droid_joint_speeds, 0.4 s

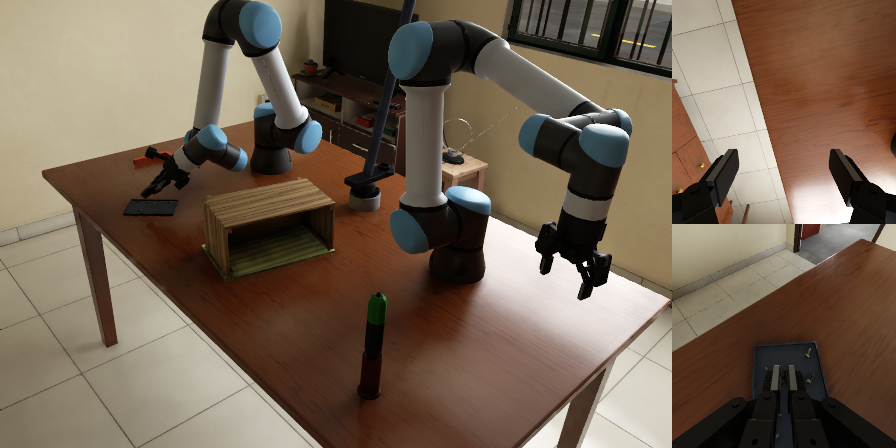R joints 5 27 138 201 125 -143, 549 -376 825, 54 -52 -66, -69 -73 2, 6. L joints -78 -10 112 102 90 -90, 275 794 1021, -1 -1 -100, -21 -98 1, 84. Camera 1223 1163 1638, -60 -63 -49, -74 67 4

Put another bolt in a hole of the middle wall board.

[0.04, -0.79, -0.35, -1.63, -0.36, 0.02, 1.00, 0.00, 0.00, 0.00, 0.00, 0.00, 0.00, 0.02]
